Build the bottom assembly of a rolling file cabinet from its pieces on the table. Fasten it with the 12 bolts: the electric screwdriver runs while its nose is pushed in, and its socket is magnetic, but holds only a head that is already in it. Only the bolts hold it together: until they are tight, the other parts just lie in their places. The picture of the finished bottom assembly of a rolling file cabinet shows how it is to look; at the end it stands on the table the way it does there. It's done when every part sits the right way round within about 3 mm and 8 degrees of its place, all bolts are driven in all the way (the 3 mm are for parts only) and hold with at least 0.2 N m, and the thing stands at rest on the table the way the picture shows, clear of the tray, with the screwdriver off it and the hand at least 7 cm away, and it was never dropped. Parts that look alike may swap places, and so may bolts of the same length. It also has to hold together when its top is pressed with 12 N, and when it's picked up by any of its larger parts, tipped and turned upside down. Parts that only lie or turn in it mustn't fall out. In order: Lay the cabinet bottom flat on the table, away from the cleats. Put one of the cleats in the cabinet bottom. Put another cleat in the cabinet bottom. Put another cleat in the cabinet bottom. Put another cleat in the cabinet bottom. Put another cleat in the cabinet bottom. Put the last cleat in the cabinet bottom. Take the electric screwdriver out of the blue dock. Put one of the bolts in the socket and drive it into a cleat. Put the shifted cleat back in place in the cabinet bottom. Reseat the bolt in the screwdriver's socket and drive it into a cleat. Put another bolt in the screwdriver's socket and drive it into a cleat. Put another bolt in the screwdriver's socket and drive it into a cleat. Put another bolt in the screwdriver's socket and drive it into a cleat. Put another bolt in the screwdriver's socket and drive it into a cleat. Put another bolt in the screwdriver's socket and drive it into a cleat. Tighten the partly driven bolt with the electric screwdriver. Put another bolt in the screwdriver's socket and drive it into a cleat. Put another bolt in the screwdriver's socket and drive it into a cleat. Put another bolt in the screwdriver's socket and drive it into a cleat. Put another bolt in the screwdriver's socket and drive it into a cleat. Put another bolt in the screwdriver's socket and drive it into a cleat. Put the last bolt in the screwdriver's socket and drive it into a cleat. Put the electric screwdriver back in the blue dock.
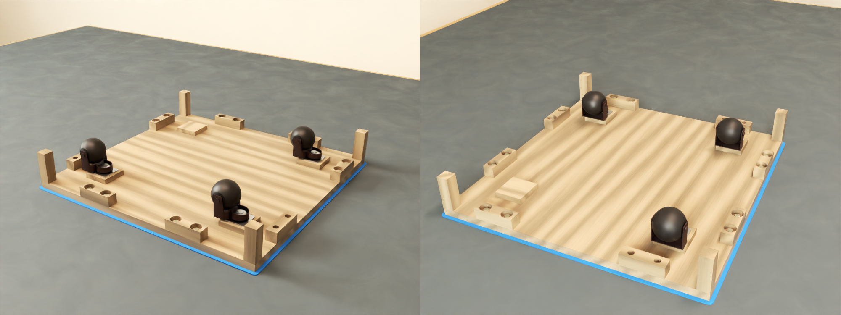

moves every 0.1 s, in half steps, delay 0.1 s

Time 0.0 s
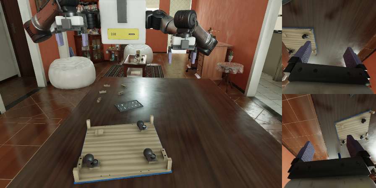C523 R431524440502600498600498501094e371511483 L548544446501600498600499500094e596530506

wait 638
B500501499
B500507491
B501518478
B501531463
B500543449
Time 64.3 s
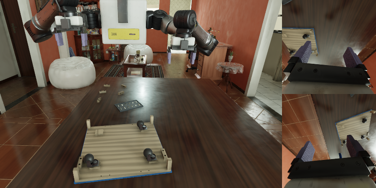C523 R430524442502600498600498498094e371511486 L547544444501600498600499497094e597530503

B498553438
B496560429
B493565424
B489566422
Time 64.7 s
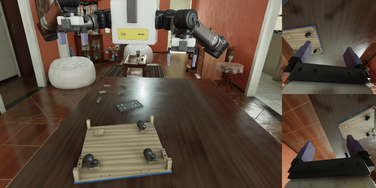C523 R429524450501600498598498482094e378511504 L544544434501600498598499481094e603530483

B485563425
B484557430
B483549438
B484540448
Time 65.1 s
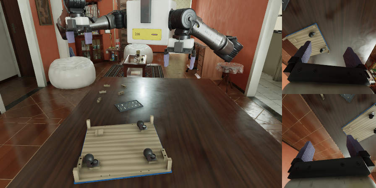C523 R431524467501600497592498461094e392511530 L540544426500600498592499460094e608530461

B487529461
B491517476
hold
hold
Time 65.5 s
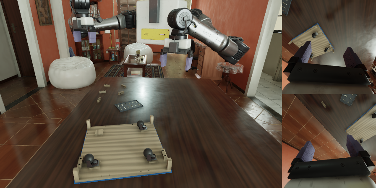C523 R433524478501600497587498450094e402511545 L537544424500600498586499449094e608530452

hold
hold
hold
hold
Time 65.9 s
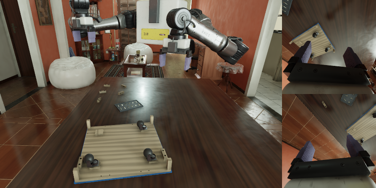C523 R432523478500600497587498450094e402511546 L536544424500600498586499449094e608530452

hold
hold
hold
hold
hold
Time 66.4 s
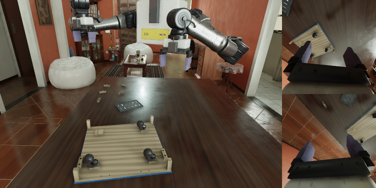C523 R432524478501600497587498450094e402511546 L536544424500600498586499449094e608530452

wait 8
L501506504505496498483e499496497
L500514506515488493500e496488494
L501528511529480489460e493482491
L499538515539472484460e487480489
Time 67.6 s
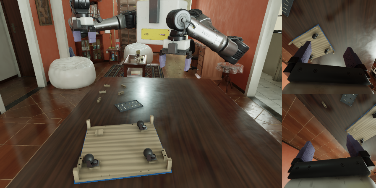C523 R432524478500600497587498450094e402511546 L536546425502600502588499452090e608529451

L500546517546466482460e487482489
R499500502 L498546518548462485462e489480490
L496546518548460489500e494484494
L497544516547456493500
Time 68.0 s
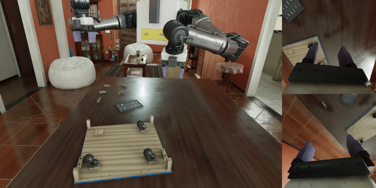C523 R432524478500600497587498450094e402511546 L536555428509594534596500473054e605525449

L495546513544454496500
L491548514540452501500
L491546514537450504500
L492544512532446507500
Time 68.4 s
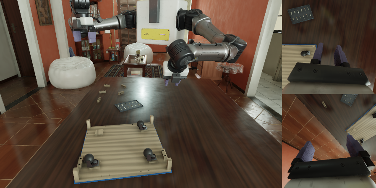C523 R432524478500600497587498450094e402511546 L535564431496578563600501506034e605529450

L494544511529444508500e541530527
L494544511526442511500
L493542508521442512500
L488542504519440513500
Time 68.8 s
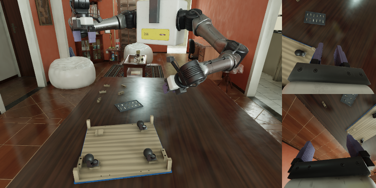C523 R432524478501600497587498450094e402511546 L533573433465562571590501544034e612536455

L487544500514438513500
L489544501512438515500
L492542499510438514500
L492542497507438515500
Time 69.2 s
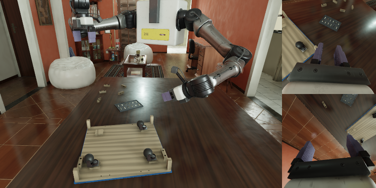C523 R432523478501600497587498450094e402511546 L531582433432549555563500578034e622542464

L491540497506438515500
L491540497504436514500
L491540497502438513500e534524550
L493542496500438513500
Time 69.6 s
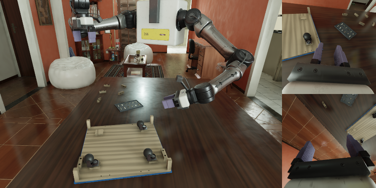C523 R432523478501600497587498450094e402511546 L530590432411539522524500597034e632548474

L489542494499448510500
L482544496500466506500
L474544495501482504500
L472542495
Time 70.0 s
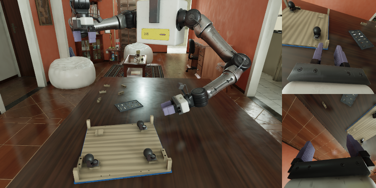C523 R432524478501600497587498450094e402511546 L529599431406533489489499599034e634555483

L478532497
hold
hold
hold
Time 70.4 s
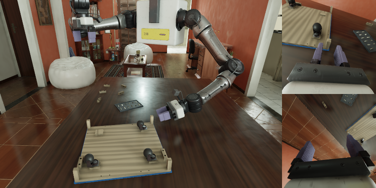C523 R432524478500600497587498450094e402511546 L524606430406532486485499599034e628561485

hold
hold
hold
L500500500
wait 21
L489504496
L471510492
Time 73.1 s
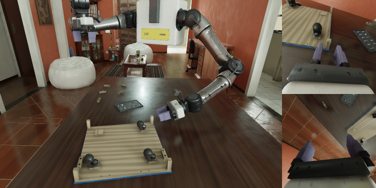C523 R432524478501600497587498450094e402511546 L524606430406532486485499599034e628560485

L456516491
L452516492
L460516495
L468512493
